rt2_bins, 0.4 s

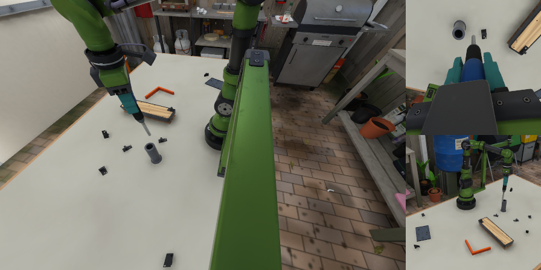R 277 162 281, 6 -5 -100, 59 -81 7, 34. Camera -3 427 540, 14 -60 -78, -97 -23 0

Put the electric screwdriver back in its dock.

0 119 150 114 141 131 128 190
